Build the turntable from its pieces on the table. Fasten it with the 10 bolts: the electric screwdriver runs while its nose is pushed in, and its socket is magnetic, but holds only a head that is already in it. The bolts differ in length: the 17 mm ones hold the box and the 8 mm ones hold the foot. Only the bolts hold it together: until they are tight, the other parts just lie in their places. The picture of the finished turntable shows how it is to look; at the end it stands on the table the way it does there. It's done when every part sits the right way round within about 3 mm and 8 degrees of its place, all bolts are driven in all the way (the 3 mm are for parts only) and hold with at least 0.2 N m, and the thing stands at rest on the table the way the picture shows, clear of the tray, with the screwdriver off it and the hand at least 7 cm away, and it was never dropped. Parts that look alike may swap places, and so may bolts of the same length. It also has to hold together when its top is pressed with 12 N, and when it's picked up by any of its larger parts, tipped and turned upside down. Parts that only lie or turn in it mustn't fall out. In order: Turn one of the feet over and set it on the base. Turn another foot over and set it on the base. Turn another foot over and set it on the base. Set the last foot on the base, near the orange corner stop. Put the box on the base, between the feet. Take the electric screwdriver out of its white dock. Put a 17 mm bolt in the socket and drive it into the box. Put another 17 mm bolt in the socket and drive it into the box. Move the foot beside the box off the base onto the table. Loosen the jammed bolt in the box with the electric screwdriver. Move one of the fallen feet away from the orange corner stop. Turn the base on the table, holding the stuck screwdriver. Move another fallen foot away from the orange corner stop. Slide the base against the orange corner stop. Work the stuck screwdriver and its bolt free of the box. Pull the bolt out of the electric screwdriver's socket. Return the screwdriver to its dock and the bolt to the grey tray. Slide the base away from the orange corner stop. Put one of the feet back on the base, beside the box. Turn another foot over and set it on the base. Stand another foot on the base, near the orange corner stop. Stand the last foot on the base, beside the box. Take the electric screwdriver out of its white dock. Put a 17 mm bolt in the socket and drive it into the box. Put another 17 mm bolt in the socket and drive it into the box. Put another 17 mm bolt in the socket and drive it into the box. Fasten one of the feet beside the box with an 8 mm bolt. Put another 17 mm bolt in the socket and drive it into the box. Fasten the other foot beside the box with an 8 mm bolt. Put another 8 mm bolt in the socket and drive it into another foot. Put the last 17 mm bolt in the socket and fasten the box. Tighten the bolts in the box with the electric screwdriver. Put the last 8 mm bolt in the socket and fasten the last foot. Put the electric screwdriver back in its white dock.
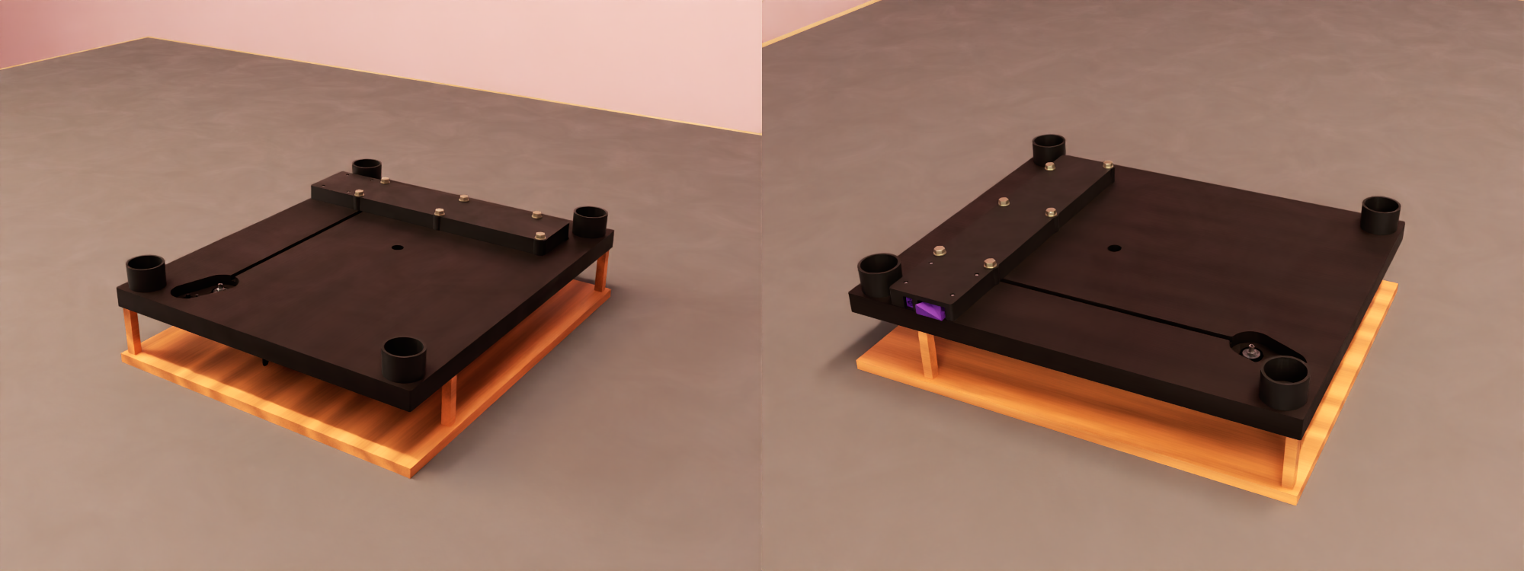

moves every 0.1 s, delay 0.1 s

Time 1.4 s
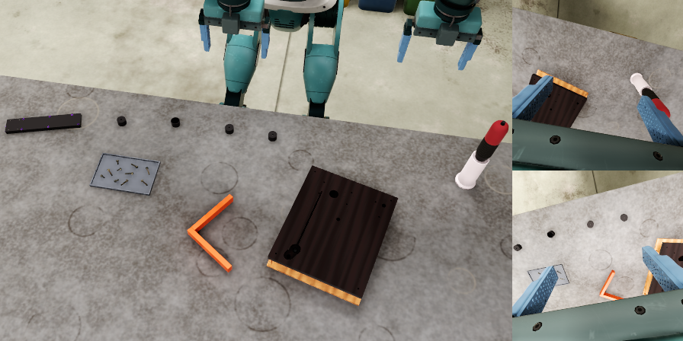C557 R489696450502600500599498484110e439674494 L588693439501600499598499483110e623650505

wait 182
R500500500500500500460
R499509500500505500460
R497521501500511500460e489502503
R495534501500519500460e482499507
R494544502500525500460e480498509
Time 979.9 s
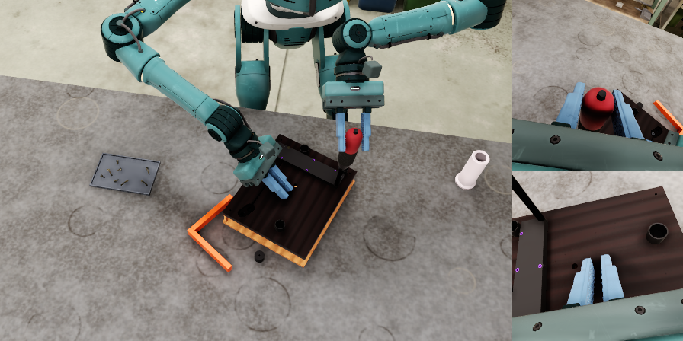C557 R519753398561570462450497413012e429700463 L550706392501555417400500499034e617679465

hold
hold
hold
hold
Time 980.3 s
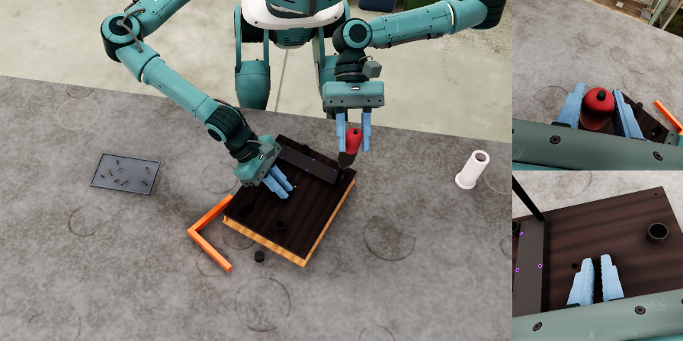C557 R519753398561570462450497413012e429700463 L550706392501555417400500499034e617679465

hold
hold
hold
hold
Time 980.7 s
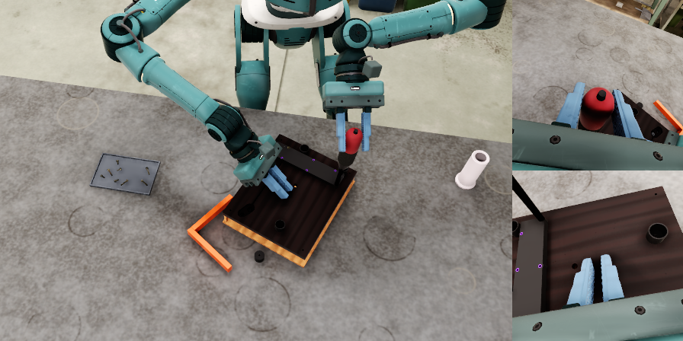C557 R519753398561570462450497413012e429700463 L550706392501555417400500499034e617679465

hold
hold
hold
hold
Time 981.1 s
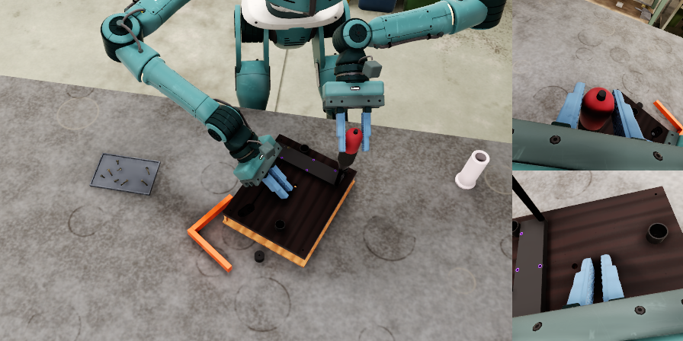C557 R519753398561570462450497413012e429700463 L550706392501555417400500499034e617679465

hold
hold
hold
hold
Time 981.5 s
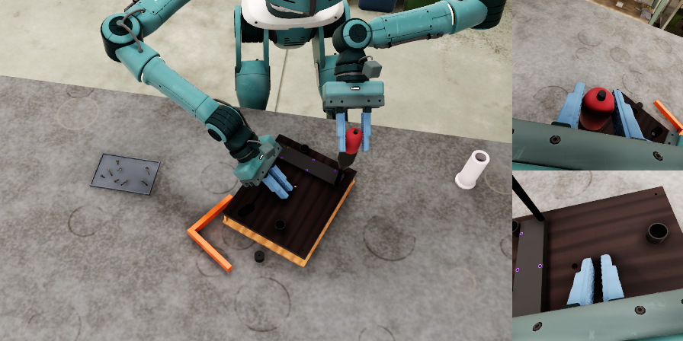C557 R519753398561570462450497413012e429700463 L550706392501555417400500499034e617679465

hold
hold
hold
hold
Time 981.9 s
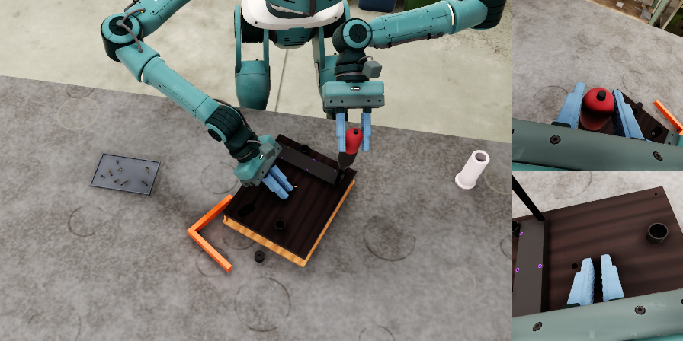C557 R519753398561570462450497413012e429700463 L550706392501555417400500499034e617679465

hold
hold
hold
hold
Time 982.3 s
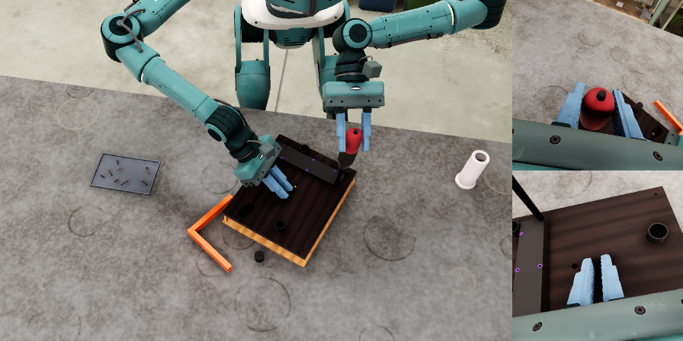C557 R519753398561570462450497413012e429700463 L550706392501555417400500499034e617679465

hold
hold
hold
hold
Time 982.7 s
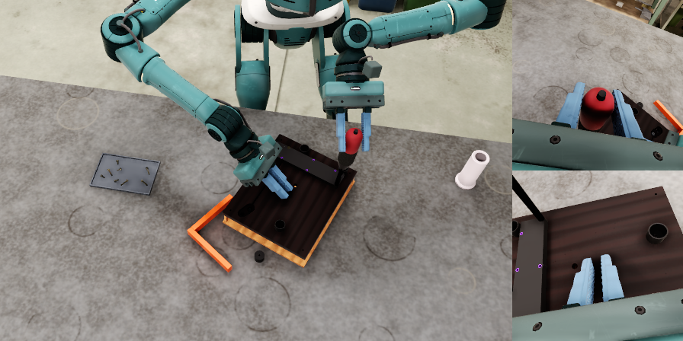C557 R519753398561570462450497413012e429700463 L550706392501555417400500499034e617679465

hold
hold
hold
hold
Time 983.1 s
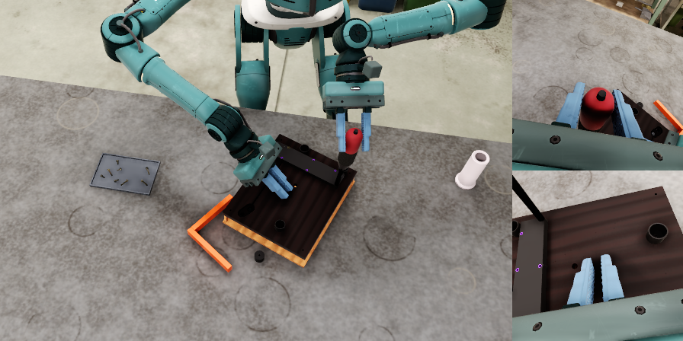C557 R519753398561570462450497413012e429700463 L550706392501555417400500499034e617679465

hold
L510506493
L508506494
R497527503 L506506495500499497500
